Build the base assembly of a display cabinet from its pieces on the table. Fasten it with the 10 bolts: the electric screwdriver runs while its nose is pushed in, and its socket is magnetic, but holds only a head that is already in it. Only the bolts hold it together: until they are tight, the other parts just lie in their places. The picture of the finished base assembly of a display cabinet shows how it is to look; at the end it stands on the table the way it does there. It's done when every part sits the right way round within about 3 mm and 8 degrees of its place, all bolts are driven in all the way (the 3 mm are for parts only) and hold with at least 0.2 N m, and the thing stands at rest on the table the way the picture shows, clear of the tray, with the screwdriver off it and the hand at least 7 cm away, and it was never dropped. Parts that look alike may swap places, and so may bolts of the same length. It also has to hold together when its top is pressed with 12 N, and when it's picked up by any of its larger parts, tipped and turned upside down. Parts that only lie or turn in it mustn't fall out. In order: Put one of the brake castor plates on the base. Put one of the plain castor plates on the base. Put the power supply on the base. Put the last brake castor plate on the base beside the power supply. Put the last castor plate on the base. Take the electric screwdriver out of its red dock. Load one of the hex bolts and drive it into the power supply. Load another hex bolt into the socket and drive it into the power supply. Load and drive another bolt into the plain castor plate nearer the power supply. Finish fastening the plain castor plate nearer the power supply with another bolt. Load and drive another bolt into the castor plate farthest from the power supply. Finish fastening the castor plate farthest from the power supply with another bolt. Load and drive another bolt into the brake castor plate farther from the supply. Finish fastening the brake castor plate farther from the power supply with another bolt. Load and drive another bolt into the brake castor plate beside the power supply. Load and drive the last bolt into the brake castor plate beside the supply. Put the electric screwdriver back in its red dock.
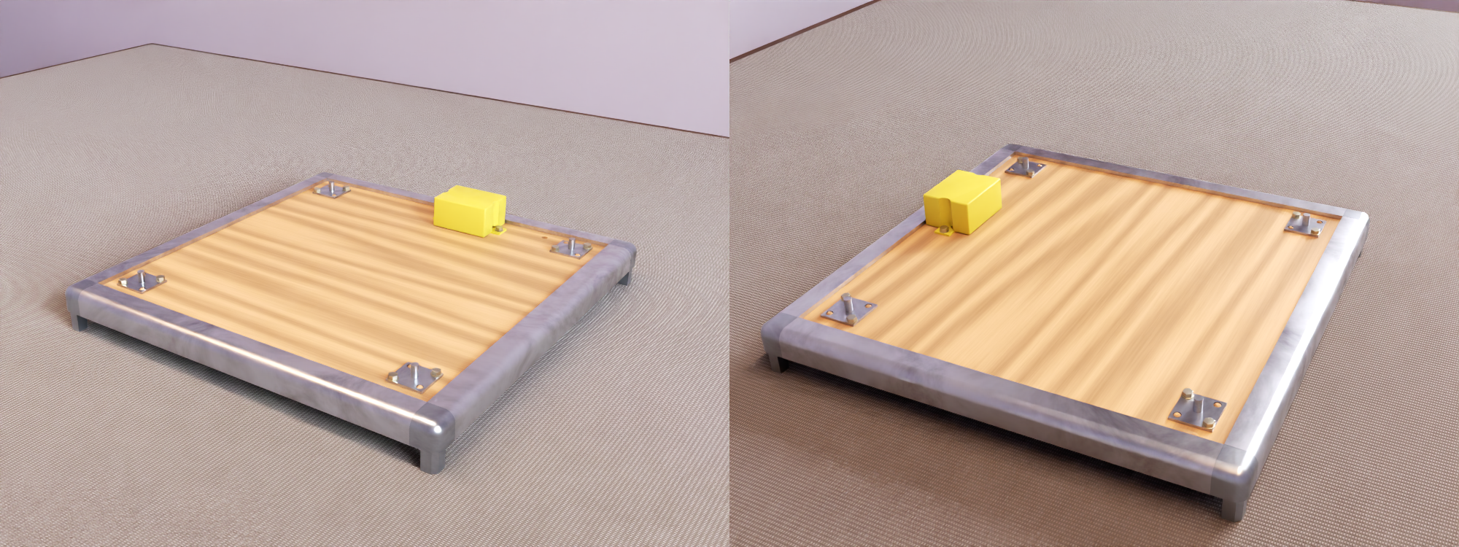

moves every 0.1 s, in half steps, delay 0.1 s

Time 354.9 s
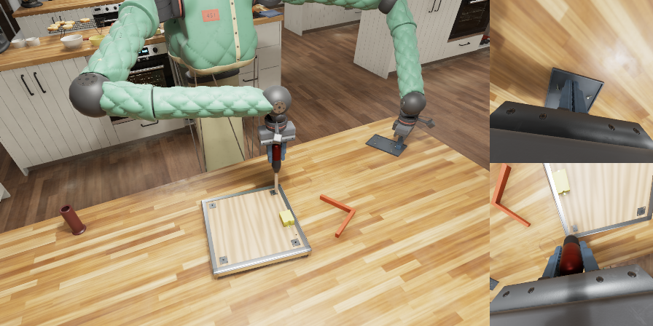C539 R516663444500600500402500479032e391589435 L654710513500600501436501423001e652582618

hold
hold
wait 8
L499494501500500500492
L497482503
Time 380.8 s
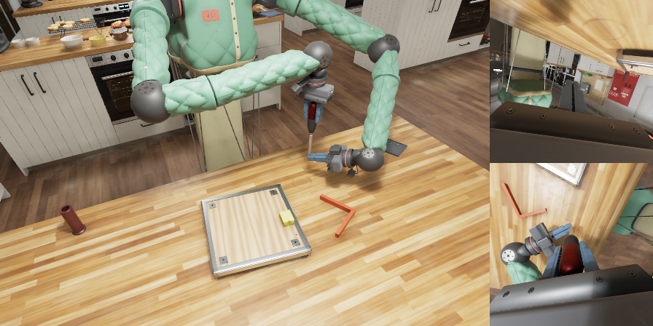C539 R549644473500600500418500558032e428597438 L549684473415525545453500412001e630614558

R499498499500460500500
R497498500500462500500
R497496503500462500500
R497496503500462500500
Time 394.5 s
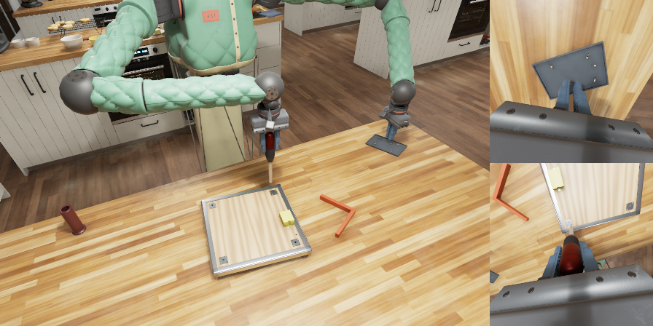C539 R511654447500600500402500479032e386587435 L645701520501600500473500596009e651581630

hold
hold
hold
hold
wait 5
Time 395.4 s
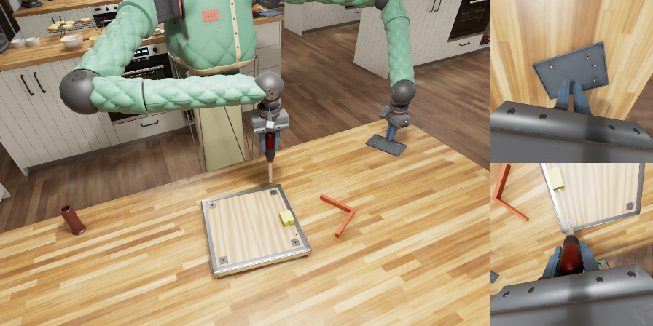C539 R511654447500600500402500479032e386587435 L645701520501600500473500596009e651581630

hold
hold
hold
hold
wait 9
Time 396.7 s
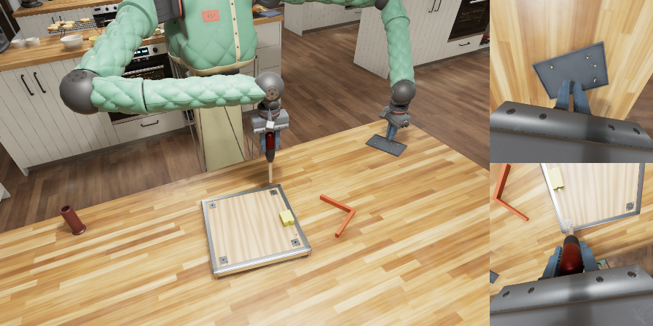C539 R511654447500600500402500479032e386587435 L645701520501600500473500596009e651581630

hold
hold
hold
hold
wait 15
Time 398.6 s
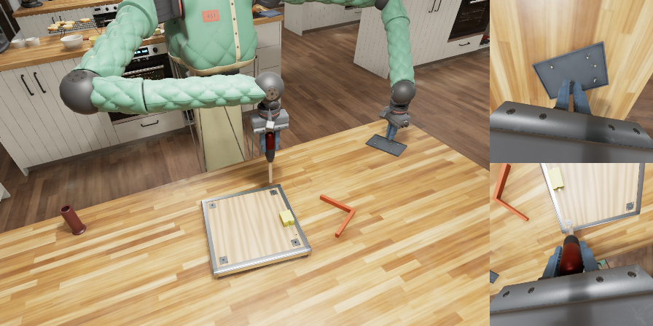C539 R511654447500600500402500479032e386587435 L645701520501600500473500596009e651581630

R497498500 L499500501
R497510500 L501516501
R496524498 L504534502
R494530500 L503538503
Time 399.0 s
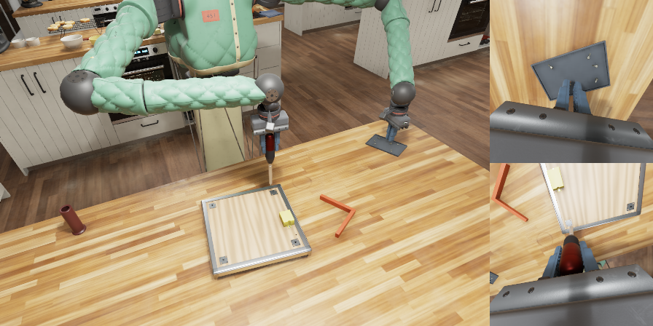C539 R511657447500600500402500479032e386588435 L646705520501600500473500596009e651583628

R496528501 L501530501e499516473
R496522501 L497514500
R496516501 L496502501
hold
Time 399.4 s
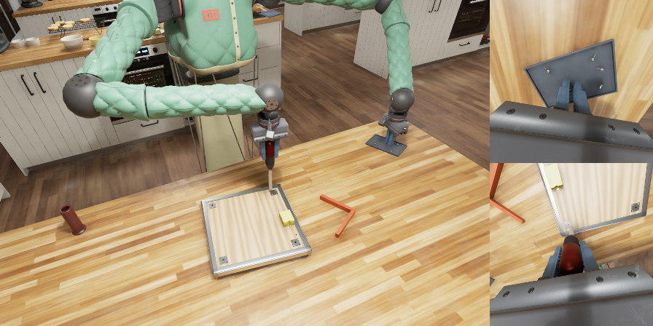C539 R511663447500600500402500479032e385591436 L646710520501600500473500596009e651584626

R499498501
hold
hold
hold
L499496501
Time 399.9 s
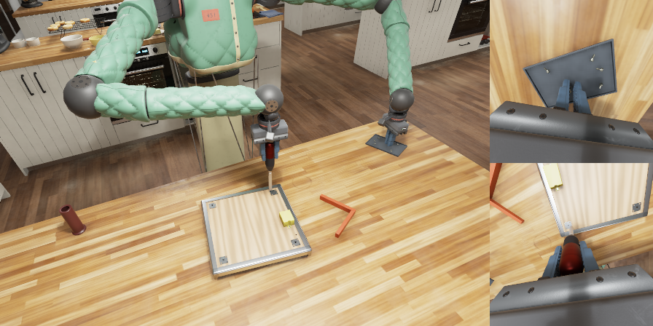C539 R511663447500600500402500479032e386591436 L646710520501600500473500596009e651584626

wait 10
L499498501
L499500501
hold
hold
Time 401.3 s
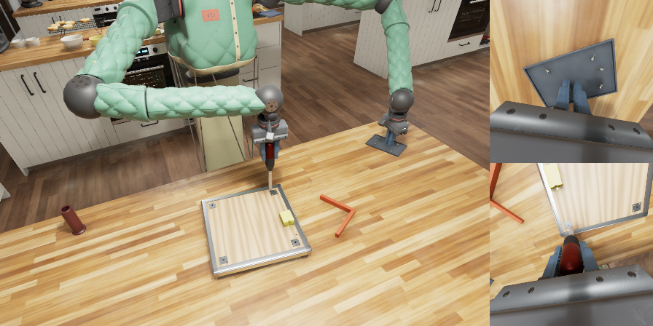C539 R511663447500600500402500479032e386591436 L646710521501600500473500596009e651584626

L497498500500500500497
hold
hold
L499498501499500499497
hold
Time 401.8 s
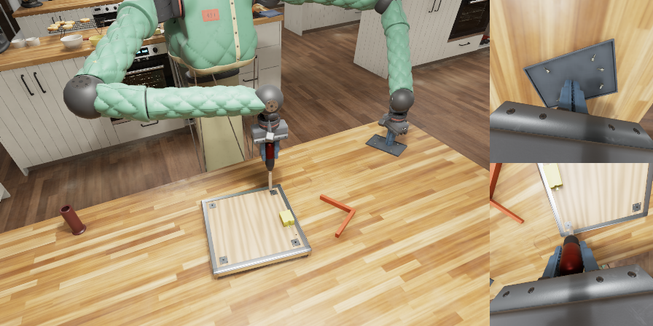C539 R511663447500600500402500479032e386591436 L646710520501600500473501596002e651584626

hold
L499498501500500500508
hold
hold
hold
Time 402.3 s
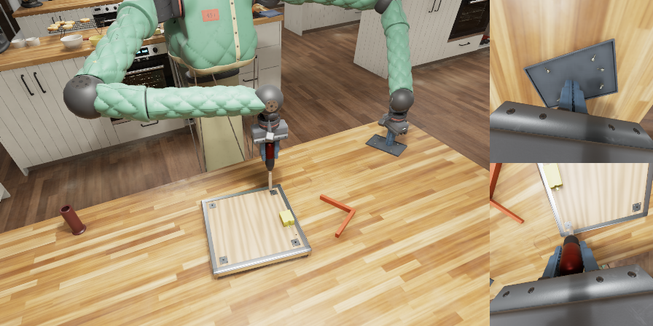C539 R511663447500600500402500479032e386591436 L646710520501600499473501596002e651584626

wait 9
L497496503501500499492
L497484503
L499470501500500500500
L499460501
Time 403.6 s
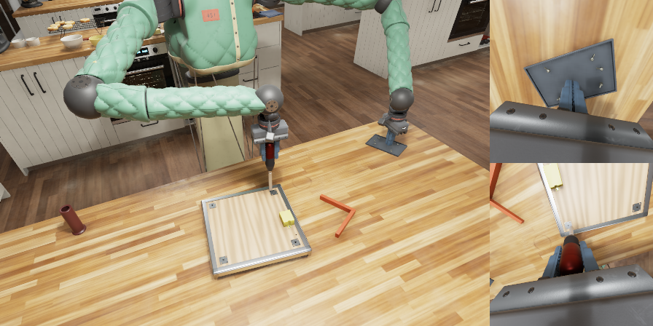C539 R511663447500600500402500479032e386591436 L646707520502600500473501596001e651583627

L497460503
L499474501
hold
hold
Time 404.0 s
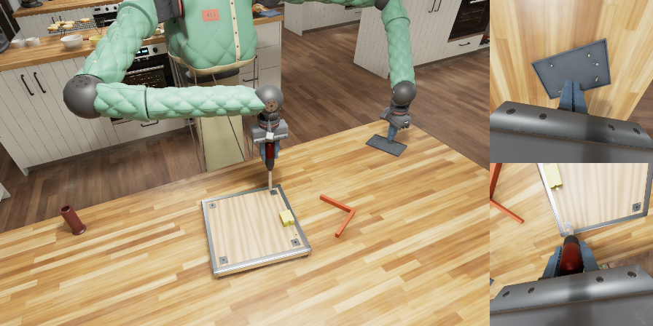C539 R511663447500600500402500479032e386591436 L646702520501600500473501596001e651581629

hold
hold
hold
hold
hold
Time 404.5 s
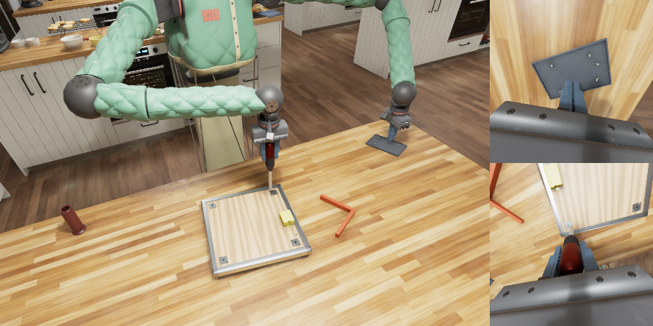C539 R511663447500600500402500479032e386591436 L646703521501600500473501596001e651581629

hold
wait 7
R497500503
hold
R499500501
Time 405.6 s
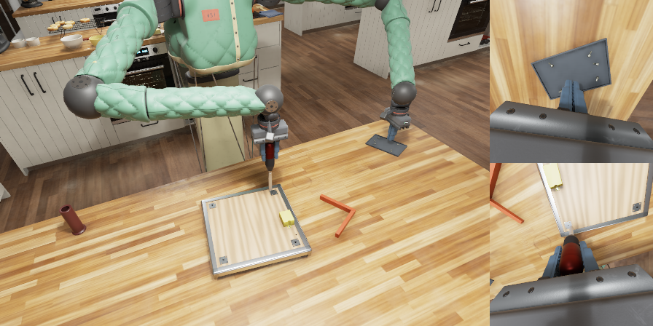C539 R511664447500600500402500479032e386591436 L646703520501600500473500596001e651581629

hold
hold
R500498503
hold
R497496503
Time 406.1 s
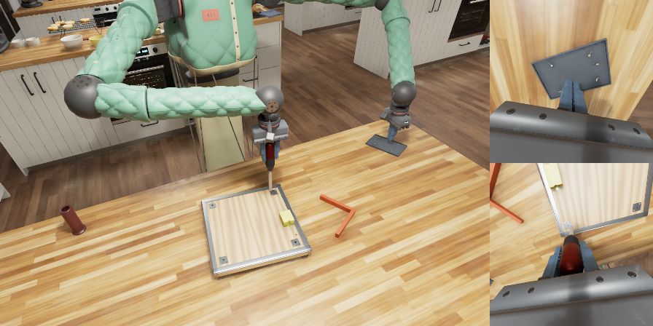C539 R511664447500600500402500479032e386591436 L646703520501600500473500596001e651581629

hold
R494498503
hold
R496496501
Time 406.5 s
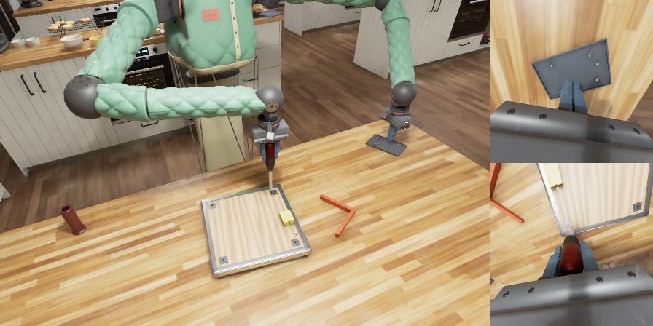C539 R511664447500600500402500479032e386591436 L646703520501600500473500596001e651581629

R496494498
R496496498
R499498499
hold
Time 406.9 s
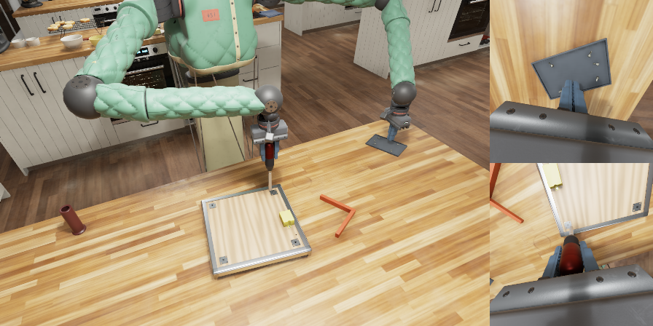C539 R511664447500600500402500479032e385591436 L646703520501600500473500596001e651581629

R499498501500500500500
hold
R498498504
hold
hold
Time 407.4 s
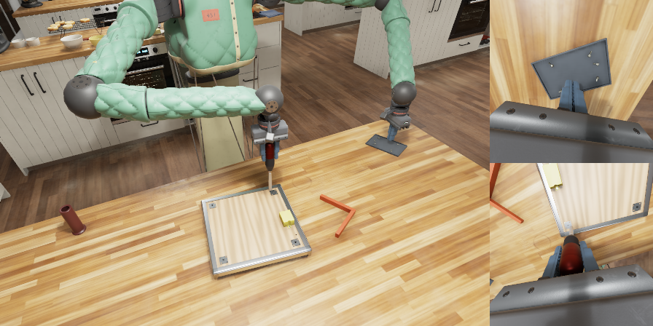C539 R511664447500600500402500479032e386591436 L646703520501600500473500596001e651581629

hold
R497494500
hold
Re507532507
hold
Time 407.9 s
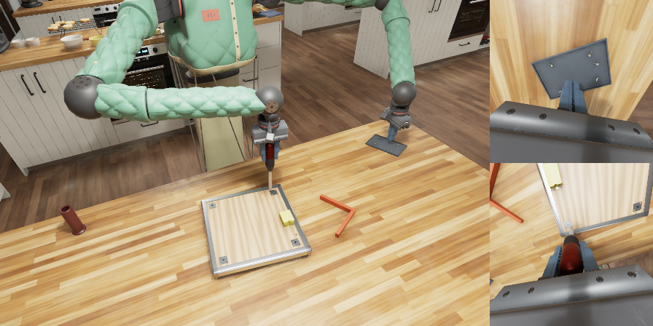C539 R511664447500600500402500479032e386593436 L646703520501600500473500596001e651581629

hold
hold
hold
hold
hold
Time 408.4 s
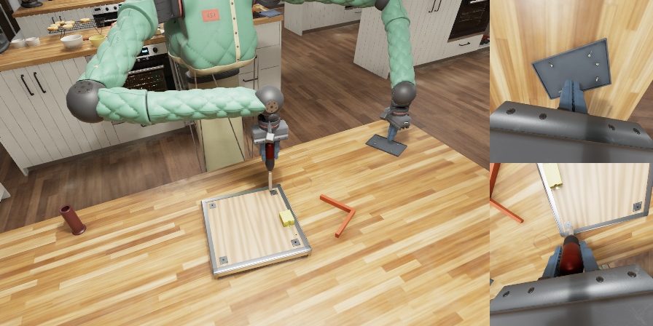C539 R511664447500600500402500479032e385595437 L646703520501600500473500596001e651581629

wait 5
R497498500
R499498501
R499498501
R500498503
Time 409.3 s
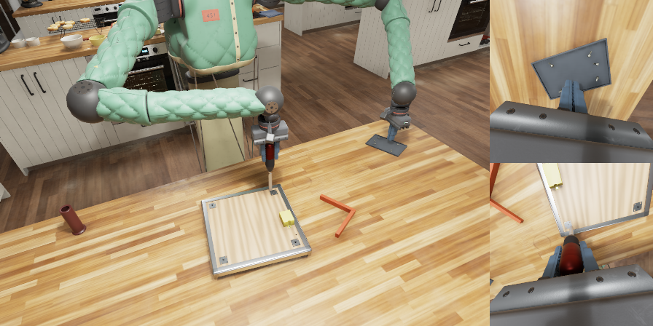C539 R511664447500600500402500479032e386595437 L646703520501600500473500596001e651581629

hold
R497498503
hold
R494498503
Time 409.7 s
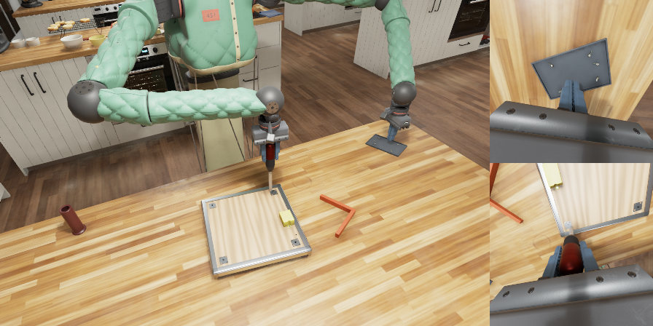C539 R511665447500600500402500479032e386595437 L646703520501600500473500596001e651581629

hold
R494498500
hold
R499498499
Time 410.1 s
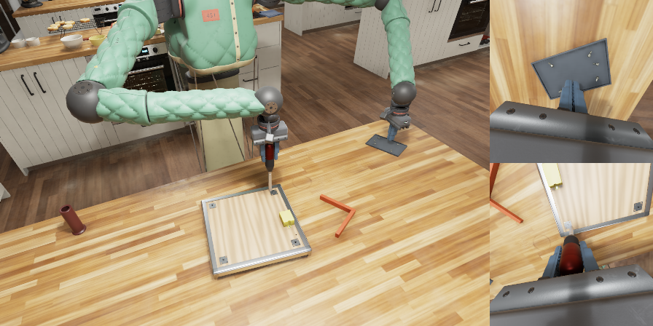C539 R511665447500600500402500479032e385595437 L646703521501600500473500596001e651581629

hold
hold
R499498501
hold
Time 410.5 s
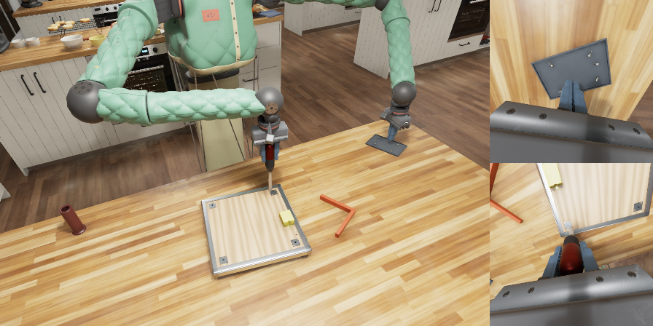C539 R511665447500600501402500479032e385595437 L646703521501600500473500596001e651581629

hold
hold
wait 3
Re507518504
hold
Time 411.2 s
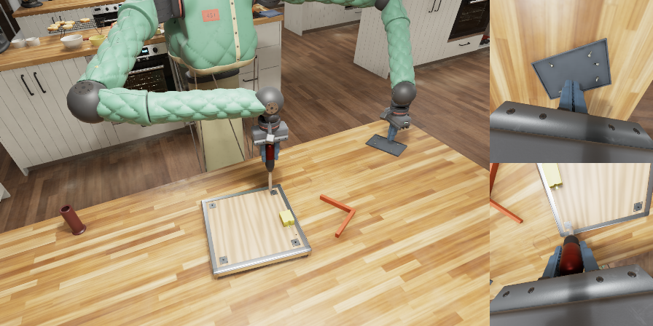C539 R511665447500600500402500479032e385596437 L646703520501600500473500596001e651581629

R497496503
hold
hold
hold
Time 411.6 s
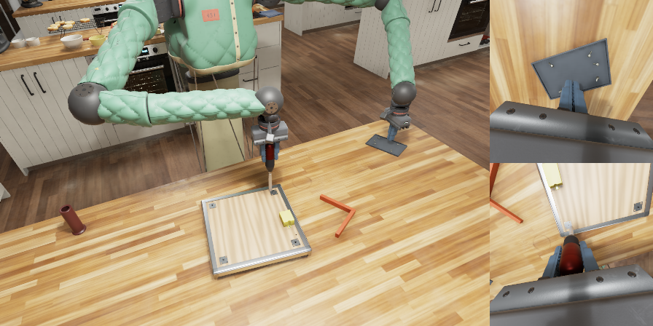C539 R511665447500600500402500479032e385597438 L646703520501600500473500596001e651581629

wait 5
R497498500
R497502503
R497504503
hold
R496504501
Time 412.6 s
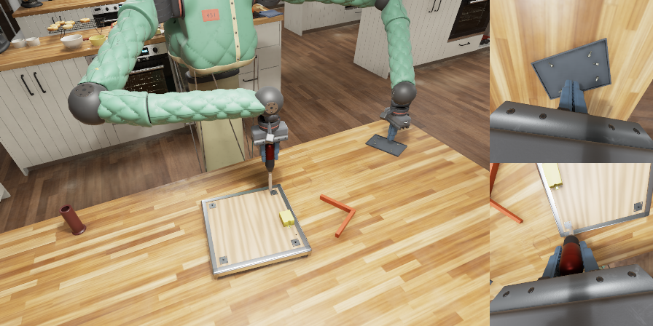C539 R511665447500600500402500479032e385597438 L646703521501600500473501596001e651581629

hold
hold
R497504503
hold
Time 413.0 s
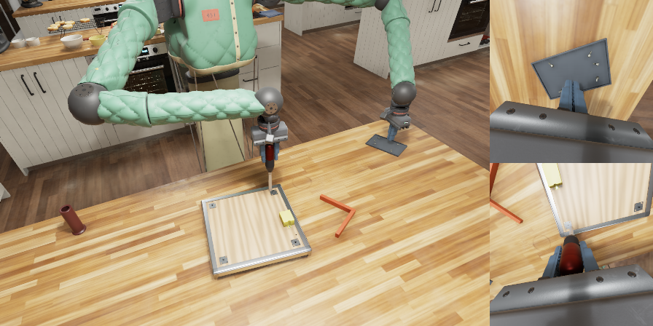C539 R511665447500600500402500479032e385598438 L646703520501600500473500596001e651581629

R497506503
hold
hold
hold
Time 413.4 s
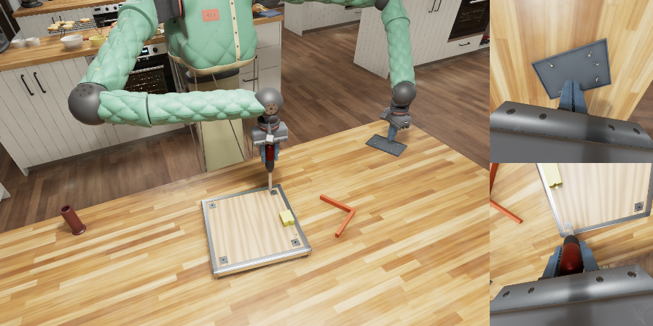C539 R511665447500600500402500479032e385598438 L646703521501600500473501596001e651581629

hold
R496504504
R496504504
hold
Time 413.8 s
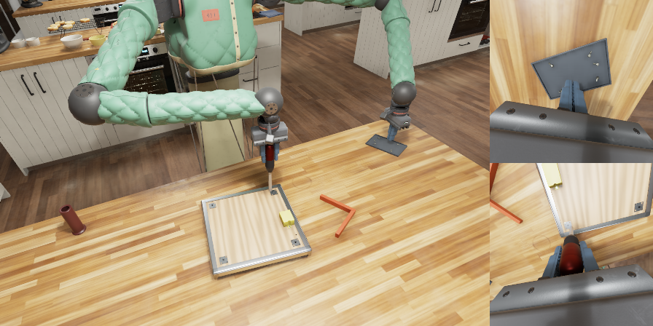C539 R511666448500600499402500479032e385598438 L646703520501600500473500596001e651581629

R496506501
hold
hold
hold
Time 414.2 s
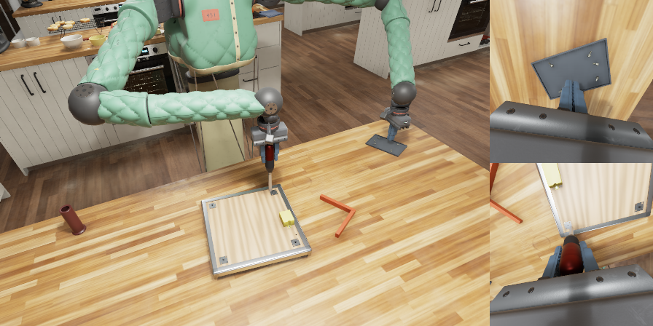C539 R511666447500600499402500479032e385598438 L646703521501600500473500596001e651581629

hold
hold
R497506503
hold
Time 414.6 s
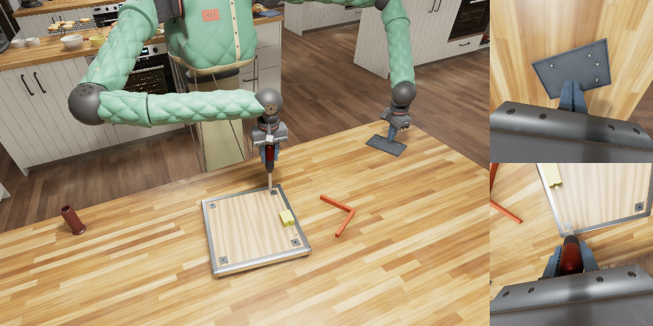C539 R511666447500600500402500479032e385598438 L646703520501600500473500596001e651581629

R497504503
hold
hold
R497506503
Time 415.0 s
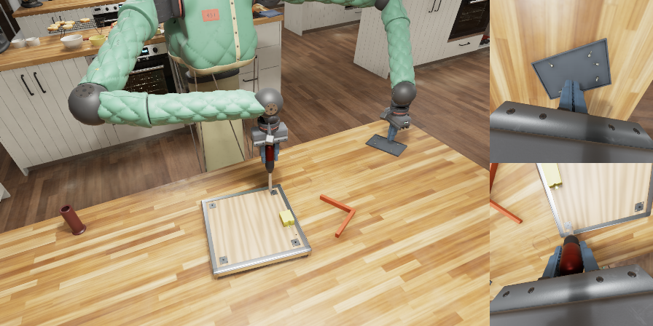C539 R511666447500600500402500479032e385598438 L646703520501600500473500596001e651581629

hold
hold
hold
hold
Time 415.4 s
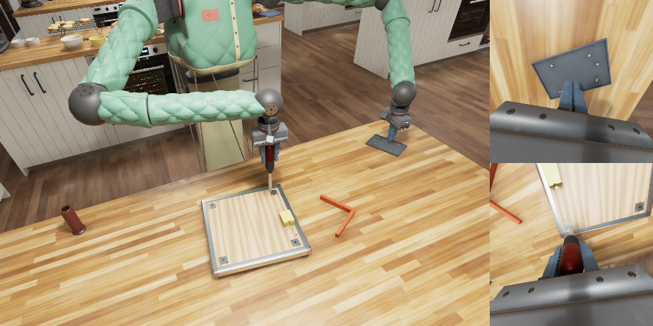C539 R511666447500600500402500479032e385598438 L646703521501600500473501596001e651581629

R497506503
hold
hold
hold
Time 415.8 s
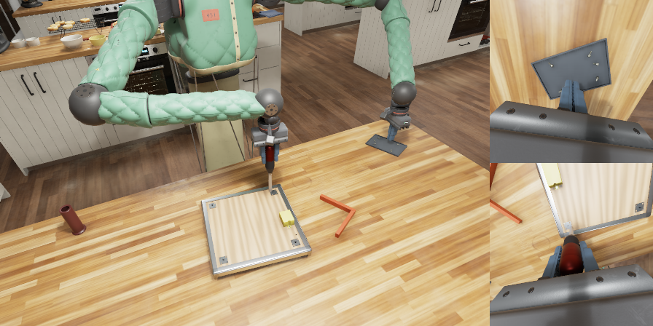C539 R511666447500600500402500479032e385598438 L646703521501600500473500596001e651581629

hold
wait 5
Re506524506
hold
hold
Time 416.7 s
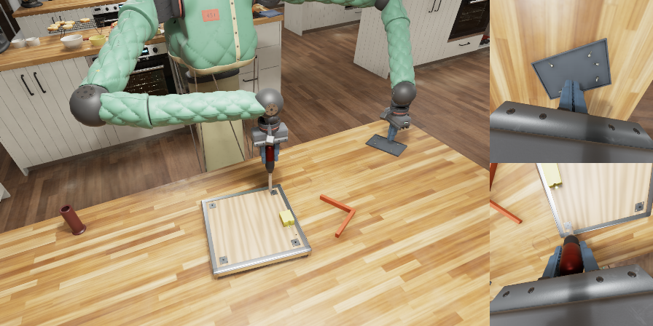C539 R511666447500600500402500479032e385600438 L646703521501600500473500596001e651582629

hold
hold
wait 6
R496500501
R496494501
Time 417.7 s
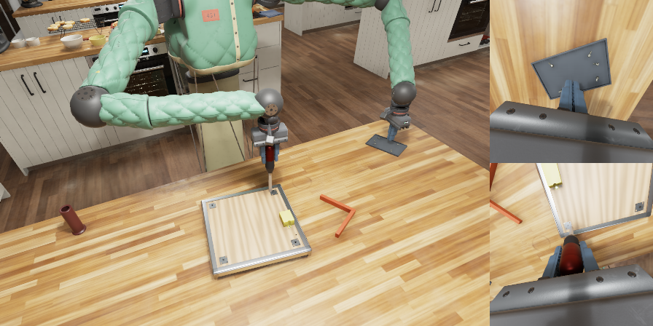C539 R511666447500600500402500479032e385600438 L646703520501600500473500596001e651581629

R497488500
R499484501
R499484501
R497486503
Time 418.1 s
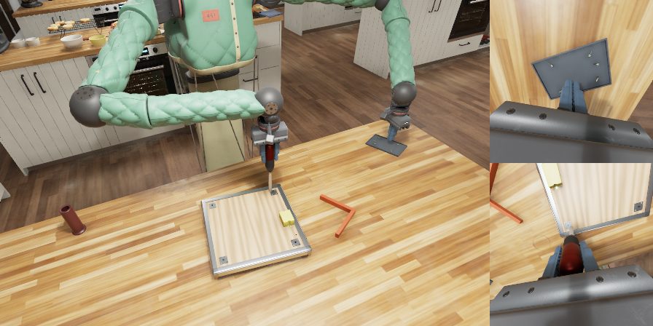C539 R511664447500600500402500479032e385599438 L646703520501600500473500596001e651581629

hold
L496496501
hold
hold
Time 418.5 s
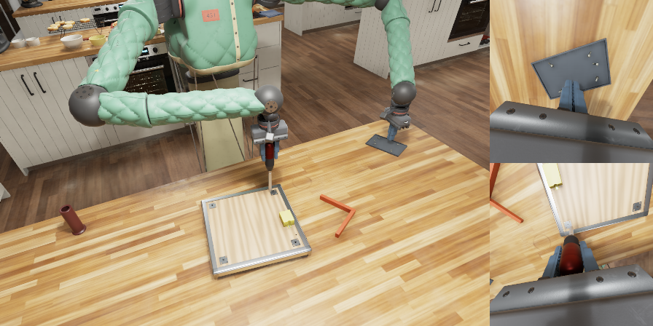C539 R511664447500600500402500479032e385599438 L646702520501600500473500596001e651581629

hold
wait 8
R499486501 L497488500
R499472501 L496472501
R500462503 L482464493501496501500
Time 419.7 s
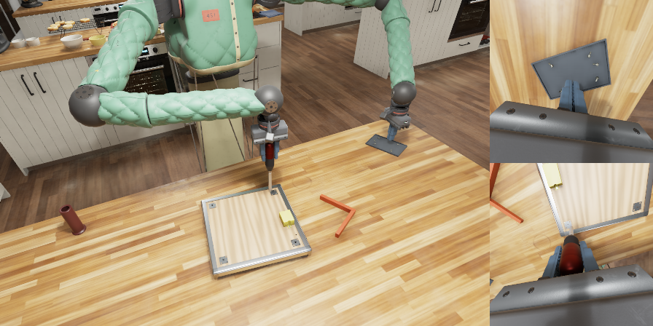C539 R511662447500600500402500479032e385598438 L646701520501600500473500596001e651580630

R500460503 L457464478501492504500
R506462506500502500500 L437470466504482507500
R511464509500506500500 L429478466508470511500e503518448
R515468513500510500500 L427488467512456516500
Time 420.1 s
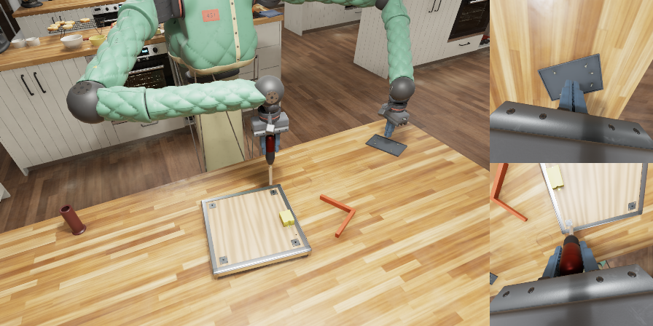C539 R512655448500600500402500480032e387595437 L637695515498600502464497593001e651582625

R518468516500514500500 L424492464517446520500
R521472519500518500500 L422494467522438523500
R524472519500522500500 L420490469526436525500
R524476519500524500500 L420488469529436522500
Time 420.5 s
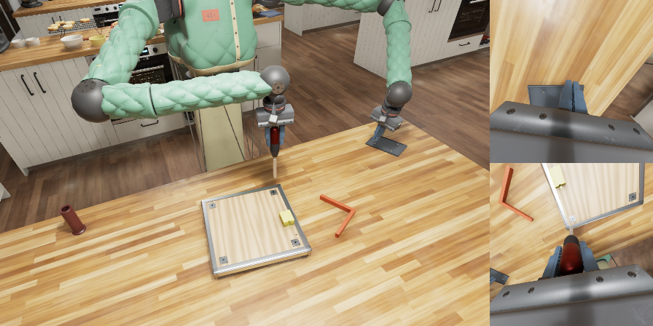C539 R517650451500600500400500491032e392594436 L621694508480597511431478569001e651587615

R522478517500526500500 L422488467533438521500e492532431
R524480519500526500500 L420488466538440519500
R524482519500526500500 L422488464541442519500
R525482520500526500500 L422490467542446518500
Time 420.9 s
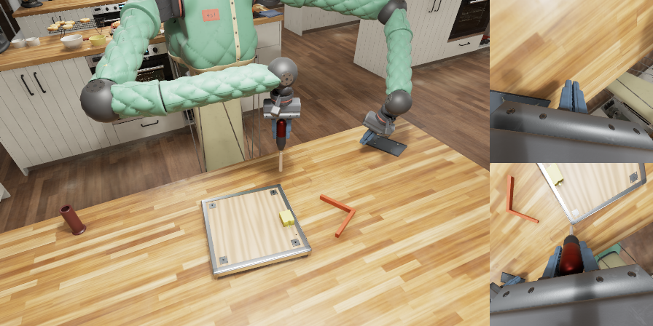C539 R522646454499600501401499510032e398595435 L605692501459589521415454525001e649593603

R526480522500526500500 L422490464546446517500e483538425
R525480520500526500500 L423490466549452514500
R525480520500526500500 L422486464552454514500
R525480520499526499500 L423484466553458513500
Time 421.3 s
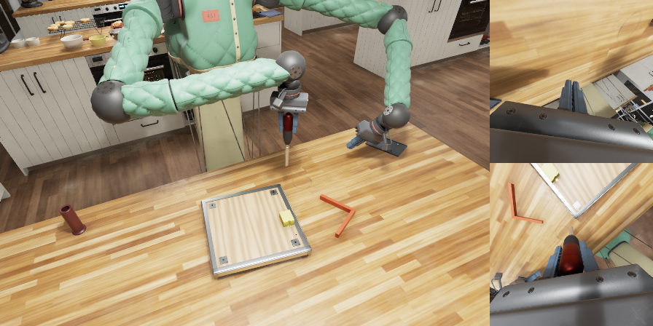C539 R528643459499600501404499529032e406596435 L588690493440574531420445475001e646600590

R526484522499526499500 L426484466556462513500e471534423
R526484522500526500500 L426484466558466511500
R528482520500526500500 L427484464561468508500
R528484520500524500500 L426486466559474507500
